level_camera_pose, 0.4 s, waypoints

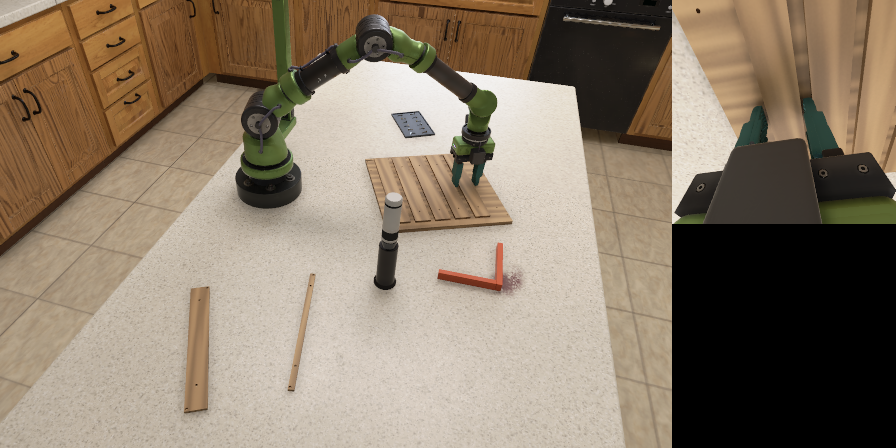R 348 749 1040, 0 100 0, -99 0 -12, 44. Camera 772, 1 66 75, 100 -1 0
R587687510500600500401500488044

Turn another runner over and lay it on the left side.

R586686517500600500401500488052
